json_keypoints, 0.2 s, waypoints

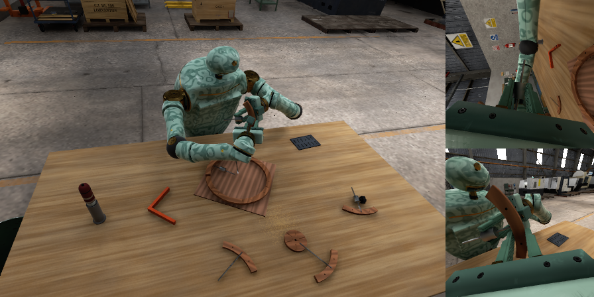R 543 -79 1053, -62 78 -11, 75 63 20, 23. L 480 -105 1049, 8 -99 -10, 32 12 -94, 23. Base. Camera 1116 -678 1631, -59 46 -66, 58 82 6
{"right": {"points": [618.0, -171.9, 1065.4, 527.1, -92.4, 1048.2, 559.5, -65.2, 1056.9]}, "left": {"points": [470.8, 14.2, 1061.8, 487.2, -102.0, 1028.9, 473.6, -107.4, 1069.6]}, "base": [0.0, 0.0, 0.000]}

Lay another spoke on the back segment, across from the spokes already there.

{"right": {"points": [618.5, -171.0, 1066.2, 535.5, -85.1, 1050.9, 550.7, -72.1, 1054.9]}, "left": {"points": [469.7, 14.3, 1061.7, 489.5, -100.6, 1017.3, 468.8, -108.9, 1081.1]}, "base": [0.1, 0.4, 0.001]}
